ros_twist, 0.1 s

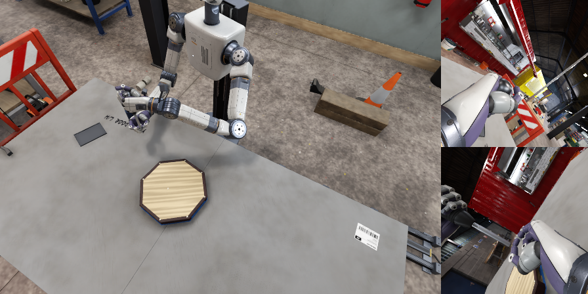R 613 88 190, 30 93 20, 95 -32 3, 0, tips 18 41 106, 19 54 107, 6 45 63, -10 43 56, -22 42 51. L 608 17 392, 0 -100 8, -99 -1 -14, 0, tips 36 -63 103, 20 -36 70, 5 -34 70, -9 -31 65, -21 -29 64. Base. Camera 856 764 1048, -42 -34 -84, -68 73 5

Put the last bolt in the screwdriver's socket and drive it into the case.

right_twist: {linear: {x: 0.014, y: 0.003, z: 0.001}, angular: {x: 0.00, y: 0.01, z: -0.32}}
right_gripper: {position: 0.000}
right_thumb: {thumb_x: 0.000, thumb_y: 0.000, thumb_z: 0.000}
right_index: {index_x: 0.000, index_y: 0.000, index_z: 0.000}
right_middle: {middle_x: 0.000, middle_y: 0.000, middle_z: 0.000}
right_ring: {ring_x: 0.000, ring_y: 0.000, ring_z: 0.000}
right_little: {little_x: 0.000, little_y: 0.000, little_z: 0.000}
left_twist: {linear: {x: 0.000, y: 0.000, z: 0.000}, angular: {x: 0.00, y: 0.00, z: 0.00}}
left_gripper: {position: 0.000}
left_thumb: {thumb_x: 0.000, thumb_y: 0.000, thumb_z: 0.000}
left_index: {index_x: 0.000, index_y: 0.000, index_z: 0.000}
left_middle: {middle_x: 0.000, middle_y: 0.000, middle_z: 0.000}
left_ring: {ring_x: 0.000, ring_y: 0.000, ring_z: 0.000}
left_little: {little_x: 0.000, little_y: 0.000, little_z: 0.000}
cmd_vel: {linear: {x: 0.000, y: 0.000}, angular: {z: 0.00}}
